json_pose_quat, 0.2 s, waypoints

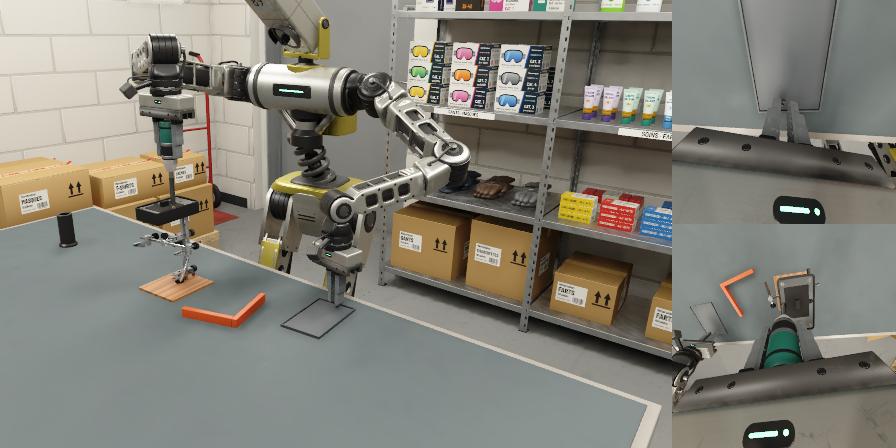R 518 -49 331, 1 -1 -100, 0 -100 1, 34. L 410 303 30, 0 0 -100, -31 -95 0, 10. Base. Camera 1419 835 595, -83 -44 -33, -48 88 2
{"right": {"position": [0.518, -0.049, 0.331], "rotation": [0.003, 1.000, 0.001, 0.004], "gripper": 0.034}, "left": {"position": [0.410, 0.303, 0.030], "rotation": [0.002, -0.988, 0.156, 0.001], "gripper": 0.010}, "base": [0.000, 0.000, 0.000]}

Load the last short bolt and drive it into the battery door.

{"right": {"position": [0.518, -0.049, 0.332], "rotation": [0.002, 1.000, 0.000, 0.004], "gripper": 0.000}, "left": {"position": [0.412, 0.303, 0.030], "rotation": [0.002, -0.985, 0.173, 0.001]}}
